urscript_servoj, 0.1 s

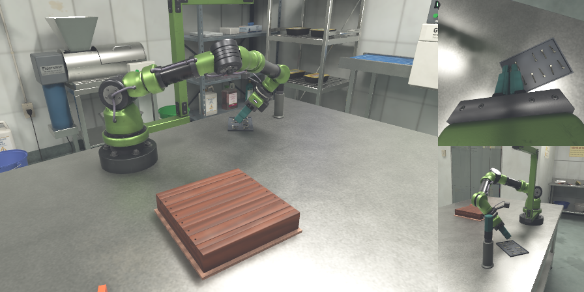R joints -42 70 62 75 -57 102 35, 22 431 45, -51 -35 -78, -55 83 -1, 6. Camera 847 -312 432, -72 56 -41, 62 78 -2
servoj([-0.7408, 1.2288, 1.0885, 1.3127, -0.9952, 1.7723, 0.6039])
rq_move(239)

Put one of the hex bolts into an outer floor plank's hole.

servoj([-0.5333, 1.1185, 1.1206, 1.5410, -0.9453, 1.5350, 0.8553])
rq_move(254)
